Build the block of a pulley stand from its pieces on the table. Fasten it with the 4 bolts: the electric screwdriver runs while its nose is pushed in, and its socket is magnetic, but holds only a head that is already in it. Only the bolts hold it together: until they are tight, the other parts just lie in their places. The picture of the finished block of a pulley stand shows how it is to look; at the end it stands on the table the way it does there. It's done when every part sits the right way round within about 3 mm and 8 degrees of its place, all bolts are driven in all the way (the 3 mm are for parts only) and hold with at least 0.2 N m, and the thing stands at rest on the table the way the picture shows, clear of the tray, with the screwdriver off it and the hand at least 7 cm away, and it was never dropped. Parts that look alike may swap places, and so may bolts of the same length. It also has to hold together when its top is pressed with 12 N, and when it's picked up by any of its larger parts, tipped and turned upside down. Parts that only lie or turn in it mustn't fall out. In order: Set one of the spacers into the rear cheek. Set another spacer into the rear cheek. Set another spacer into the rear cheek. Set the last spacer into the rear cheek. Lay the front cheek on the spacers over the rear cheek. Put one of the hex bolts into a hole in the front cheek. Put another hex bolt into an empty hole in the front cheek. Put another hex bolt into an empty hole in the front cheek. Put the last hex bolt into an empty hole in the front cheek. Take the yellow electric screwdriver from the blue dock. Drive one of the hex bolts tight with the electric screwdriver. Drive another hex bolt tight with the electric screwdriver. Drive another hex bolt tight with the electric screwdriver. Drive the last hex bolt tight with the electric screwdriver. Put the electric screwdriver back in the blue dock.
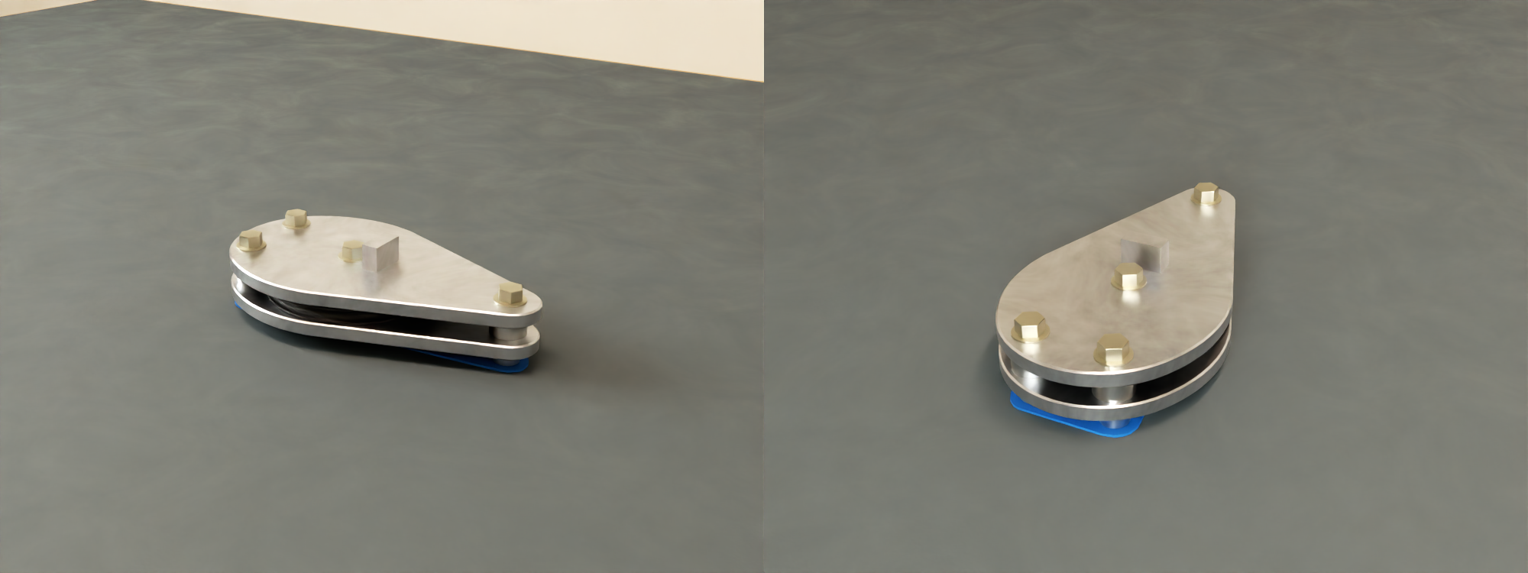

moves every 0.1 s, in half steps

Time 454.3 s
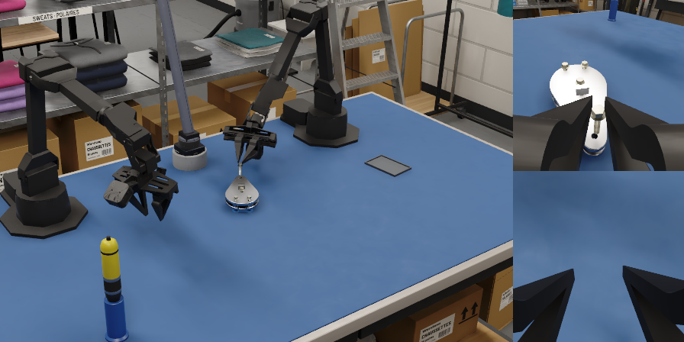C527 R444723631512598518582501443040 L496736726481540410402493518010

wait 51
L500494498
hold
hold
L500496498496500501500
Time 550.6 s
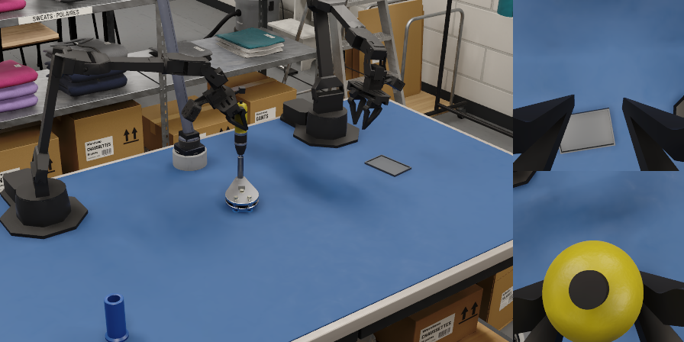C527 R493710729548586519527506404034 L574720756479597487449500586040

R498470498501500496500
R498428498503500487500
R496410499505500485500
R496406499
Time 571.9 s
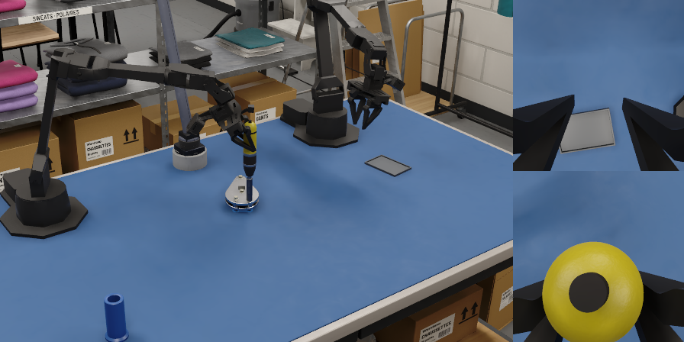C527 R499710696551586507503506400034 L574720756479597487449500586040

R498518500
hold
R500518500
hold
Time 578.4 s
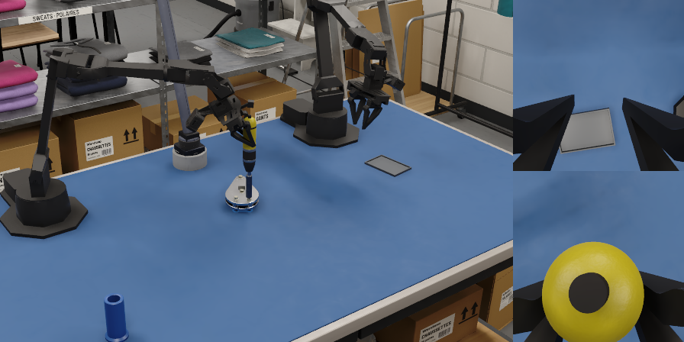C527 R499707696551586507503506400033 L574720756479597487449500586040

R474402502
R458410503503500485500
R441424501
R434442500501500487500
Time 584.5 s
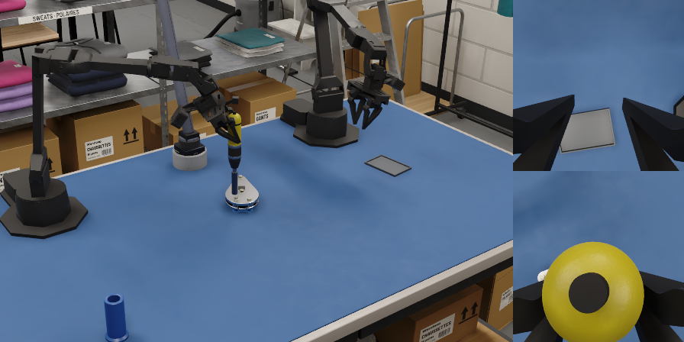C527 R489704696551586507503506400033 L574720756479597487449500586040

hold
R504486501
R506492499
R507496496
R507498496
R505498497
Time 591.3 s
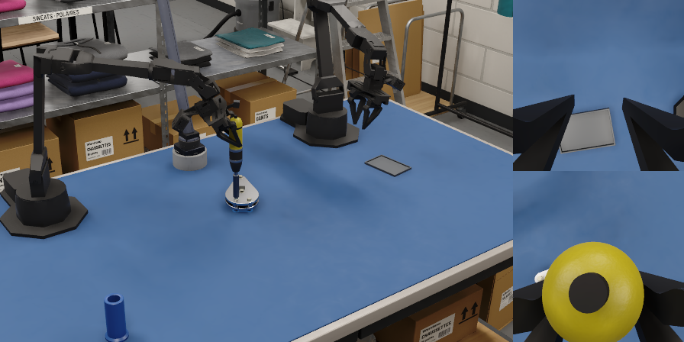C527 R490707696551586507503506400033 L574720756479597487449500586040

R500522502
R500524500
R500526500499500504500
R500528500
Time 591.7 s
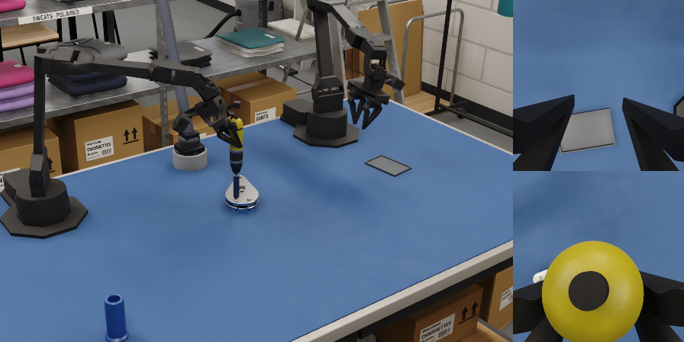C527 R491708696551586506503505400033 L574720756479597487449500586040

R498528502
hold
hold
hold
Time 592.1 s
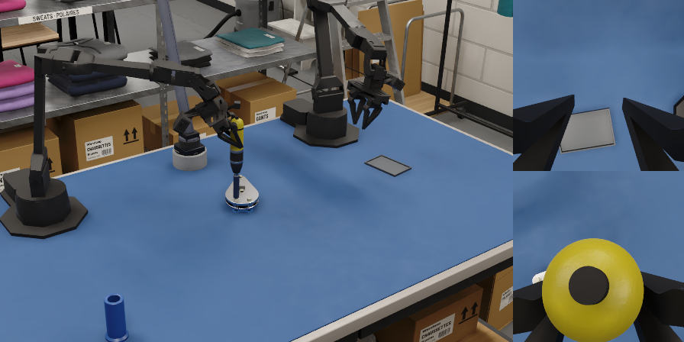C527 R491708696552585506504505400033 L574720756479597487449500586040

R495528503
hold
hold
R496530499
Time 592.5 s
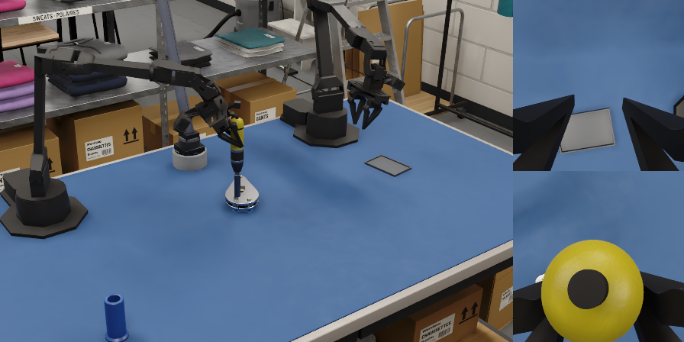C527 R491708697552585507503506400033 L574720756479597487449500586040

hold
hold
hold
hold
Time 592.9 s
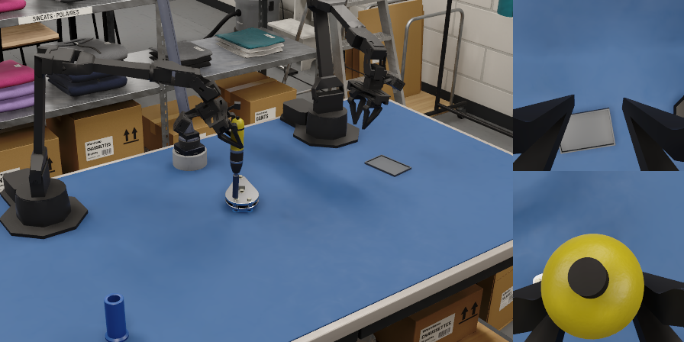C527 R491708696552585507503507400033 L574720756479597487449500586040

R495532503
hold
hold
R494534491
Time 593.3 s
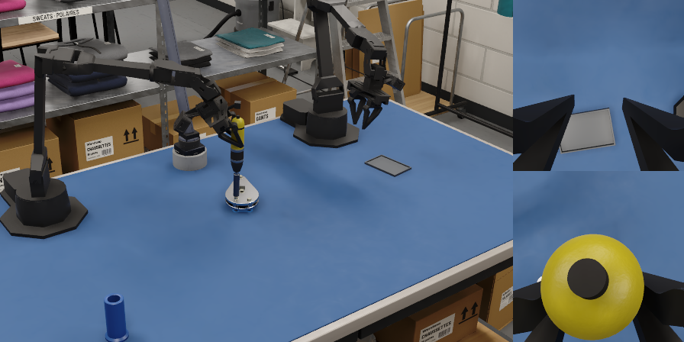C527 R491708697553585508503507400033 L574720756479597487449500586040

hold
hold
hold
R492536492
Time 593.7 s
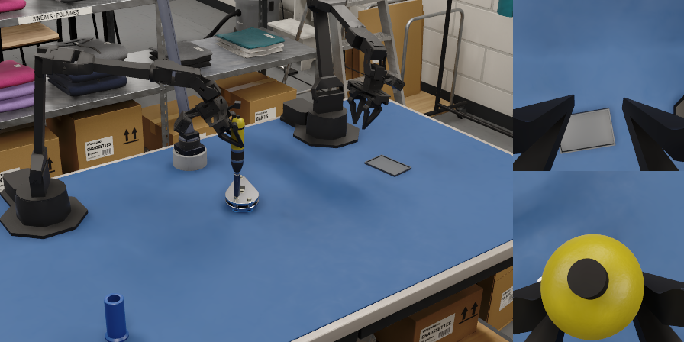C527 R492708697553584508503507400033 L574720756479597487449500586040

hold
hold
R492538492
hold
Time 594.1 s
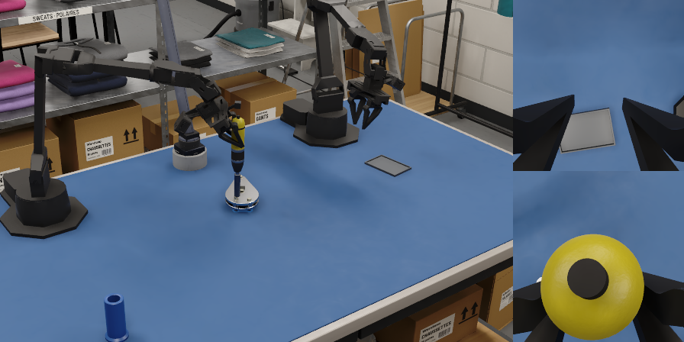C527 R492708697553584507503507400033 L574720756479597487449500586040

hold
hold
hold
R490538492
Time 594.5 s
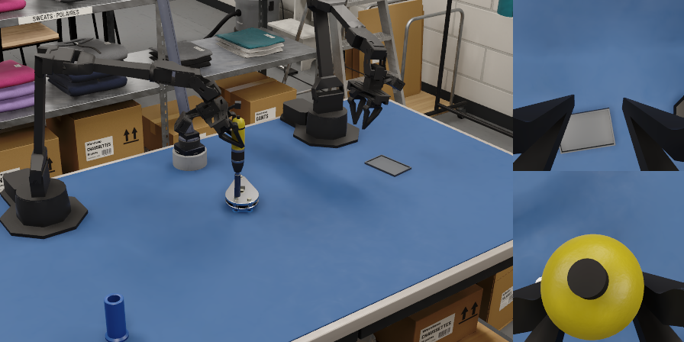C527 R492708697554584507504506400033 L574720756479597487449500586040

hold
hold
hold
hold
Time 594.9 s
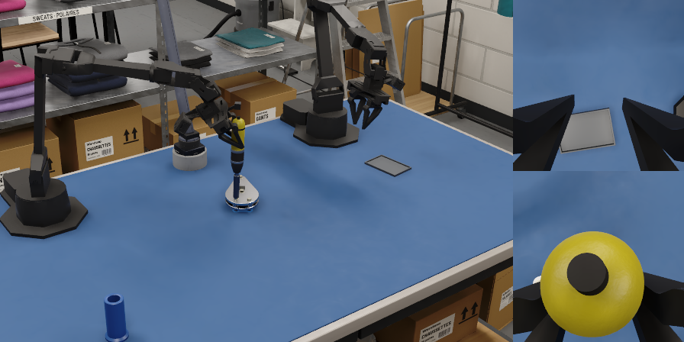C527 R492708696553584507503506400033 L574720756479597487449500586040

hold
hold
hold
hold
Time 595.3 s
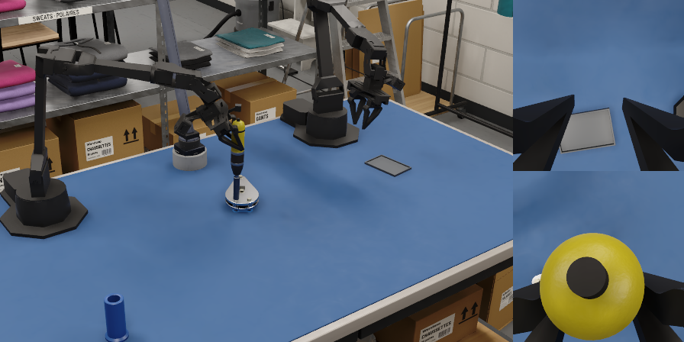C527 R492710696552585507503506400033 L574720756479597487449500586040

hold
hold
hold
hold
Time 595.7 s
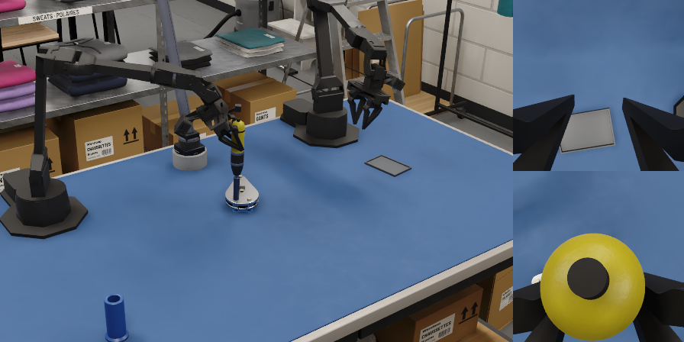C527 R492710696552585507503506400033 L574720756479597487449500586040

hold
hold
hold
hold
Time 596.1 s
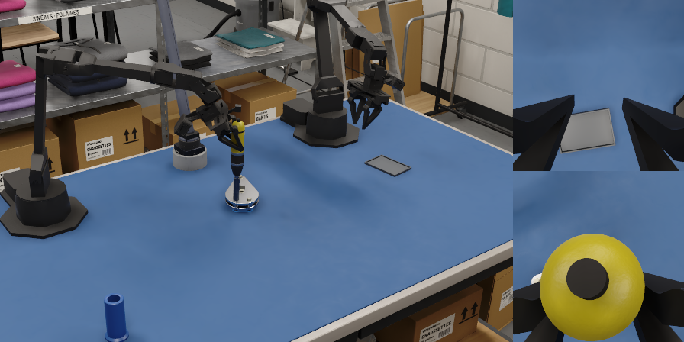C527 R491710696552585507503506400033 L574720756479597487449500586040

hold
hold
hold
hold
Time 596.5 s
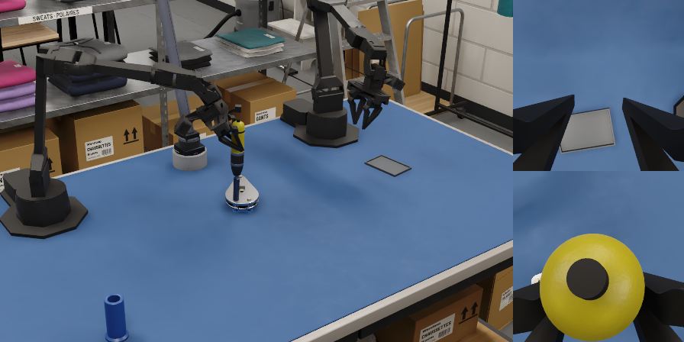C527 R491710696552585507503506400033 L574720756479597487449500586040

hold
hold
hold
hold
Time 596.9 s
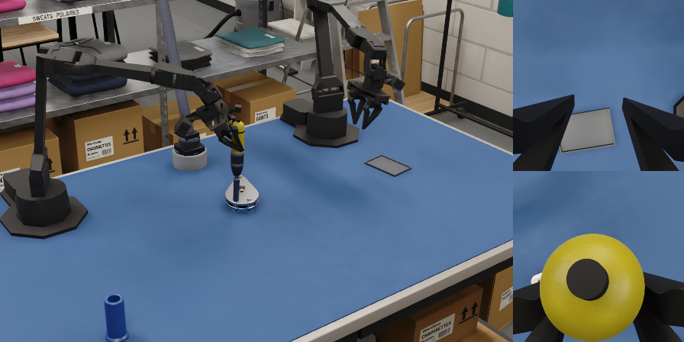C527 R491710696552585507503506400033 L574720756479597487449500586040

hold
hold
hold
hold
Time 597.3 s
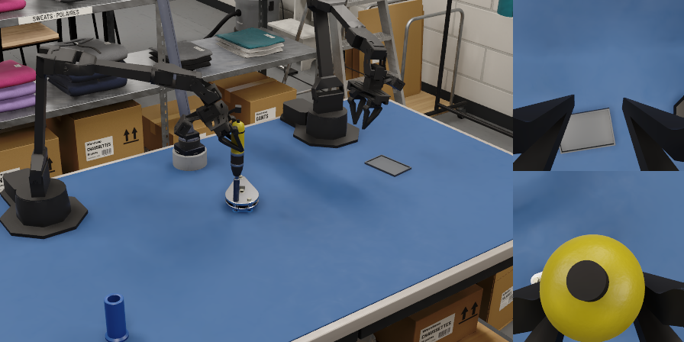C527 R491710696552585507504505400033 L574720756479597487449500586040

hold
hold
hold
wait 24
R493520497501500504500
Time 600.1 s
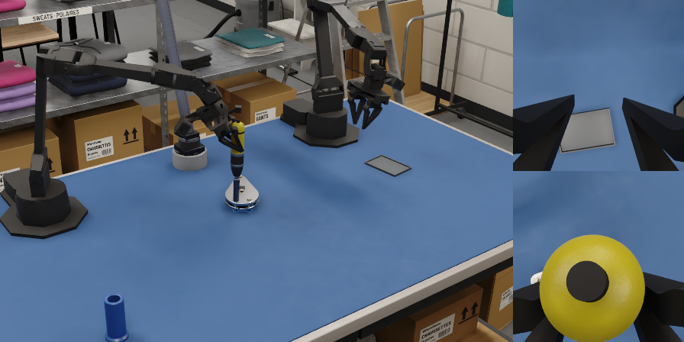C527 R491711696552585507504505400033 L574720756479597487449500586040

R493522495500500500500
R493522495
hold
R497522495500500502500
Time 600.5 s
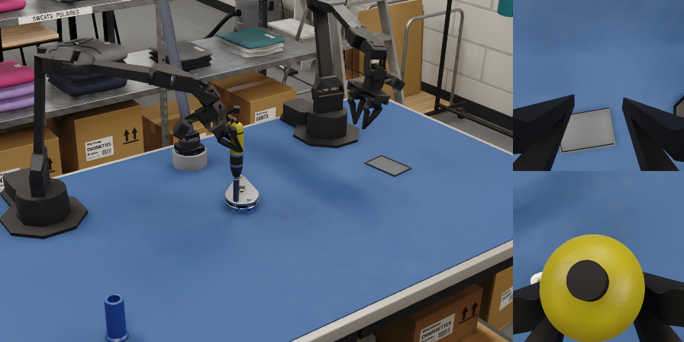C527 R491711696553584507504506400033 L574720756479597487449500586040

hold
hold
hold
hold
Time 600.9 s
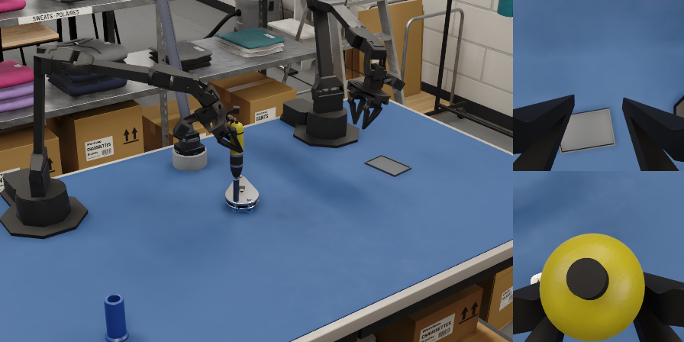C527 R491711696554584507504506400033 L574720756479597487449500586040

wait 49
R498508498500500502500
R502464500501500494500
R504428499501500485500
R504416499
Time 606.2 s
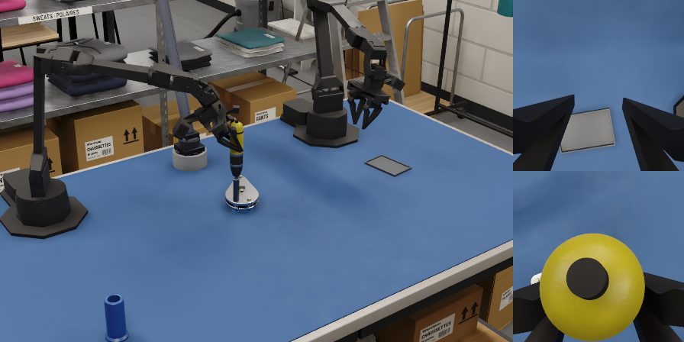C527 R491710696554584507504506400033 L574720756479597487449500586040

R502412498
R500404498
R497392495500504484500
R491368488500508484500
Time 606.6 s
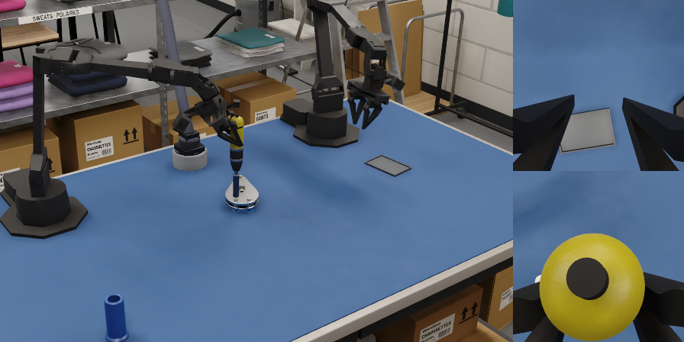C527 R491706696553584507504506400033 L574720756479597487449500586040

R482348475500514484500
R471340453501518485500
R459348427501522485500
R450368403501524485500
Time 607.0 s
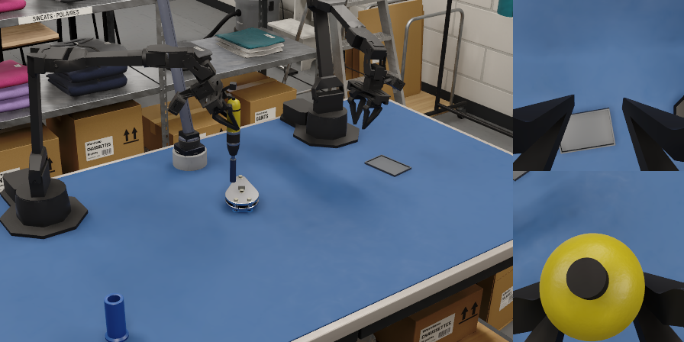C527 R488692691554584503496506400033 L574720756479597487449500586040

R442392388499528486500
R438414377499530486500
R433430374499530486500
R430448368499532488500
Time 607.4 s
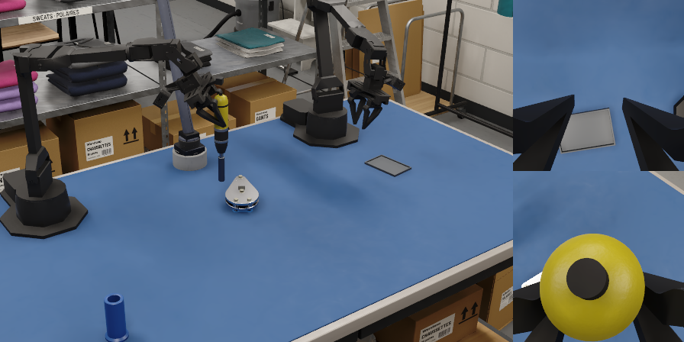C527 R481684673555584495481506402033 L574720756479597487449500586040

R428456369497532488500
R430460372497534488500
R433462374497534488500
R435462373495536489500
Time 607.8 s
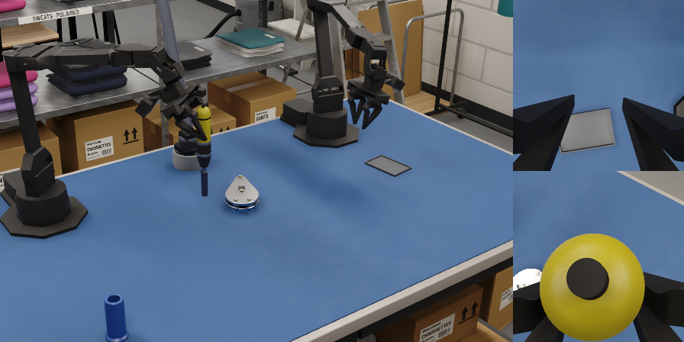C527 R472684653553584485465506407033 L574720756479597487449500586040

R436466371496536491500
R438468368496536493500
R439472366496536493500
R441476366497536495500
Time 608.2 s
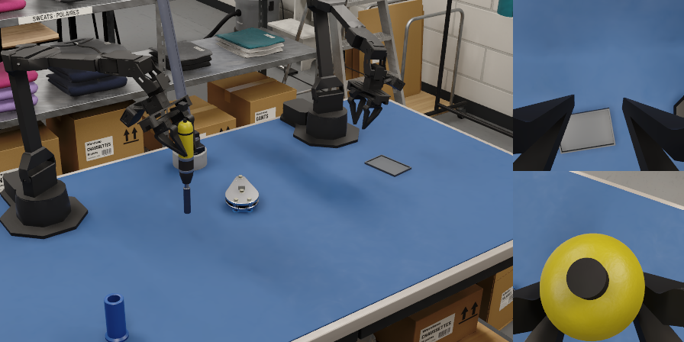C527 R463684632549584476447506415033 L574720756479597487449500586040

R443480365497536495500
R442484367497536497500
R438484370497534497500
R438480368497534495500
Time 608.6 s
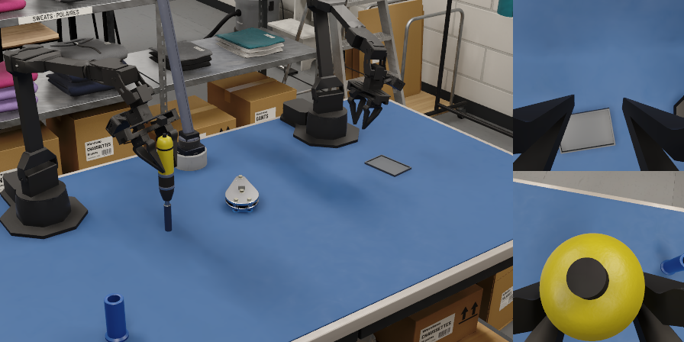C527 R454685613543584467432506427033 L574720756479597487449500586040

R437478364495534495500
R439478364495532495500
R441478364495530497500
R441478366495528497500
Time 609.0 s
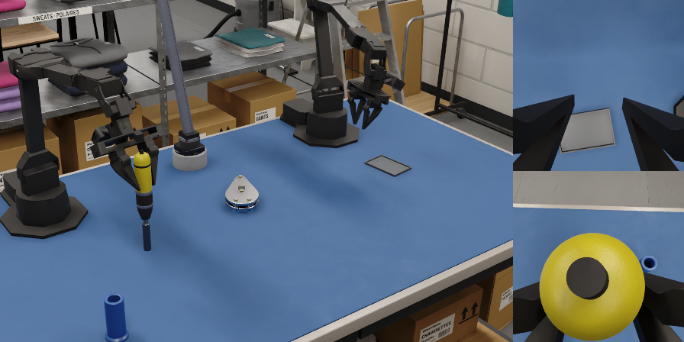C527 R446685595538584461422506438033 L574720756479597487449500586040

R442478367495528497500
R443478373495526495500
R446482385495522495500
R453494410495518497500
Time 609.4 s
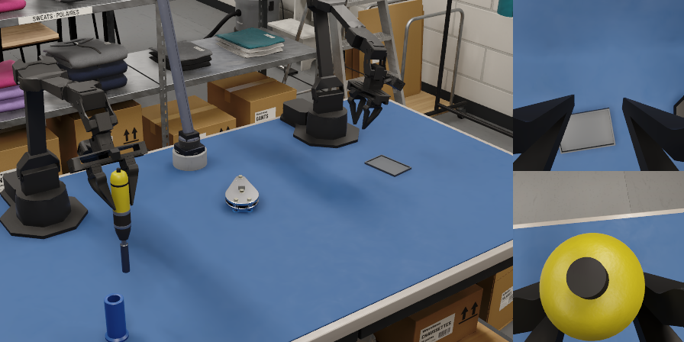C527 R437685575532584455414506450033 L574720756479597487449501586040

R465506436495512497500
R481508461495508497500
R492502475
hold
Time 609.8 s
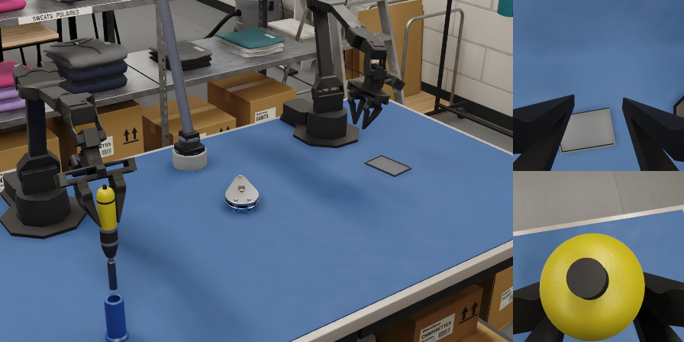C527 R432689565529584453410506456033 L574720756479597487449501586040

hold
hold
R500486498
hold
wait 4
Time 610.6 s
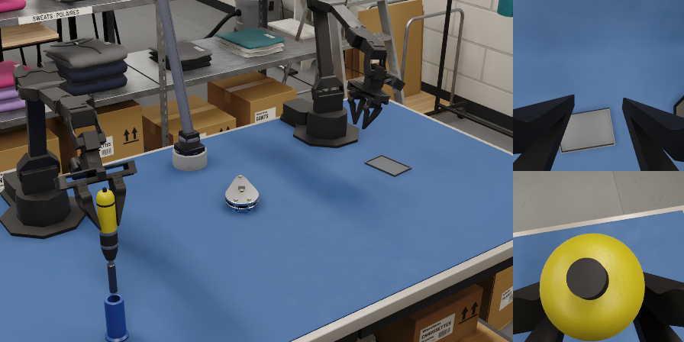C527 R432690564529584453410506456033 L574720756479597487449501586040

hold
hold
hold
hold
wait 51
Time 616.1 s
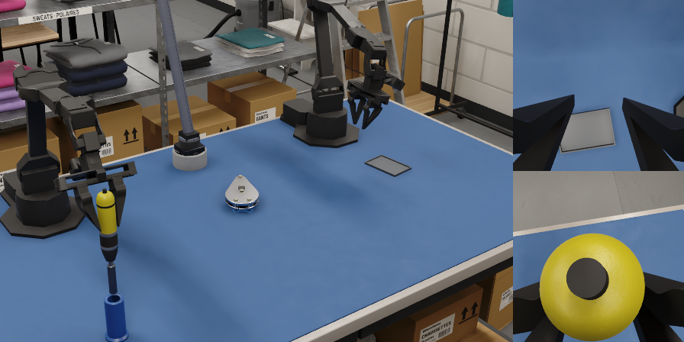C527 R432690564529584454410506456033 L574720756479597487449501586040

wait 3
R497472503493500495500
R493458508488500494500
R493472508486500493500
R495494505
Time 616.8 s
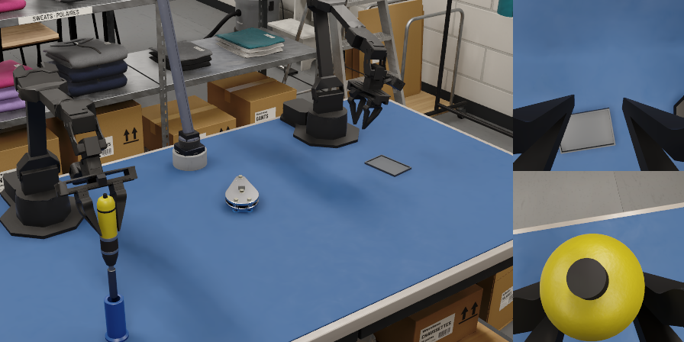C527 R432693564528584454410506456033 L574720756479597487449501586040

R497522503488502494500
R498546502491502496500
R498556502493502497500
R500556502495500497500
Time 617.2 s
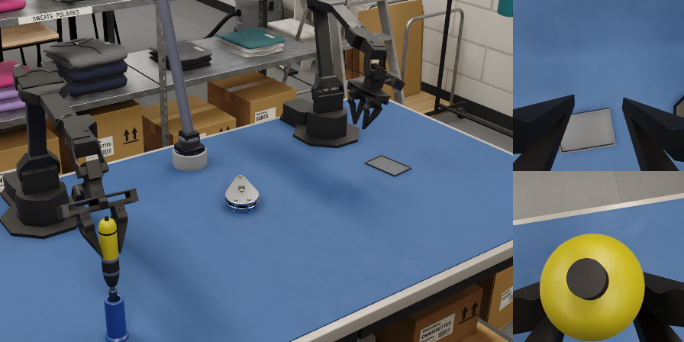C527 R432706564528584453410506457033 L574720756479597487449501586040

R502546502
R502534502
R502524502
R502512500
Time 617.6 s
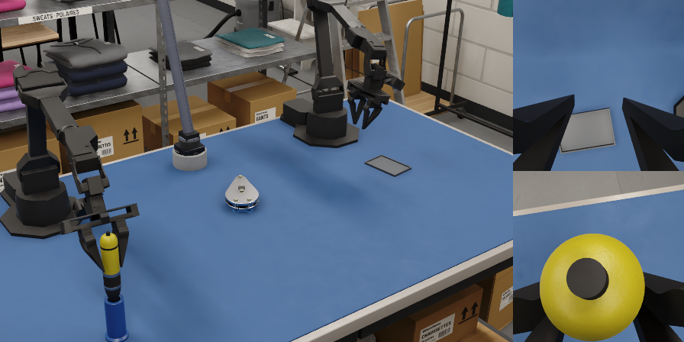C527 R432713565528584453410506457033 L574720756479597487449501586040

R503504497
R505498497
hold
hold
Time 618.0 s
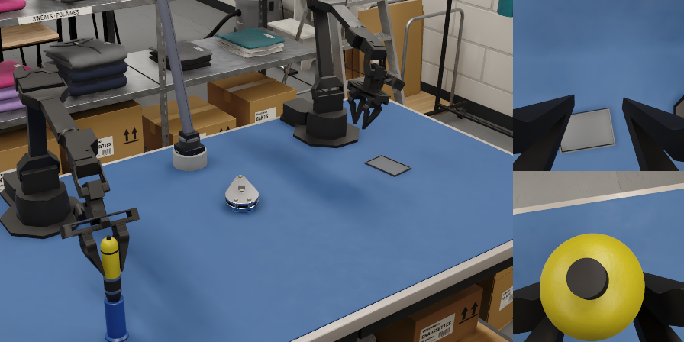C527 R432716564528583453410506457033 L574720756479597487449501586040

hold
hold
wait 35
R506488499498500498525
hold
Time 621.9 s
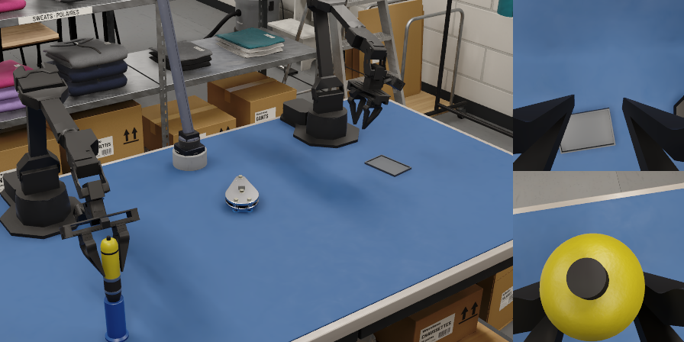C527 R432716564528583453410506457034 L574720756479597487449501586040

hold
hold
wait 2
R502484500
R497464507493500497500
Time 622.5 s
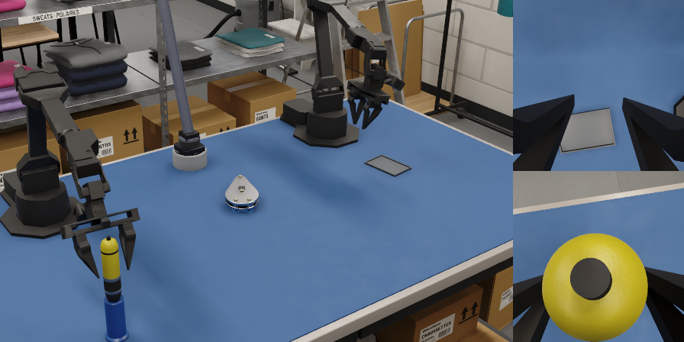C527 R432716564528583453410506457058 L574720756479597487449501586040

R491440516491498496500
R480414531
R471386545
R461376562
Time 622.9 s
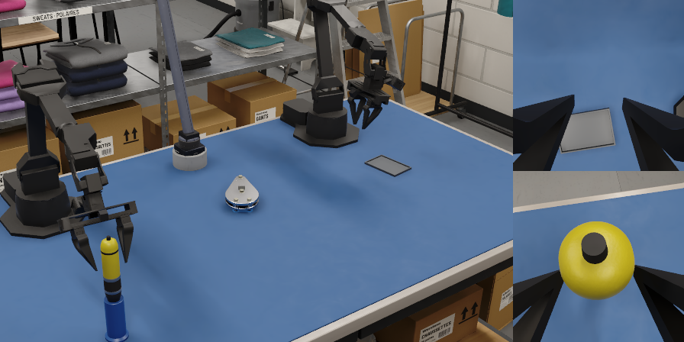C527 R430712568528583453410506456058 L574720756479597487449501586040

R455380576493500495500
R452394587
R451412593
R457432583
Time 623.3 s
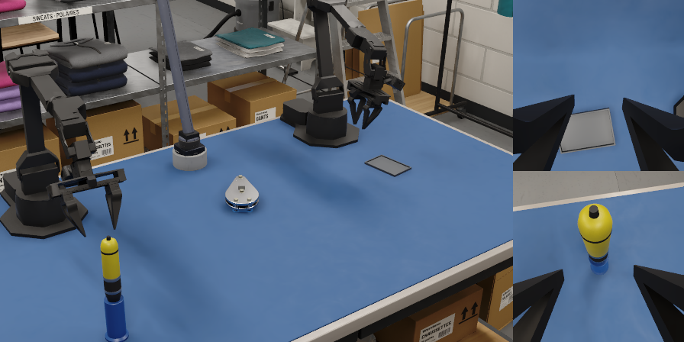C527 R423700579529583453410506456058 L574720756479597487449501586040

R466450567
R477462544
R488468527
hold
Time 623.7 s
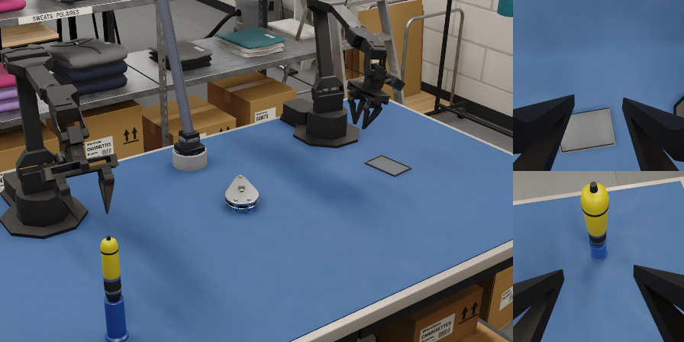C527 R419697586529583452410506456058 L574720756479597487449501586040

hold
hold
hold
hold
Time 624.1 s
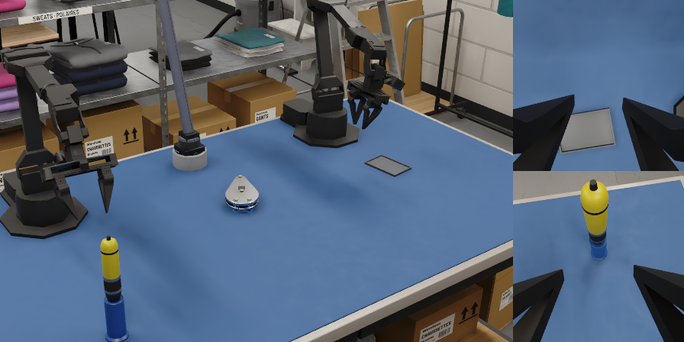C527 R419697587529583453410506456058 L574720756479597487449501586040

hold
hold
hold
hold
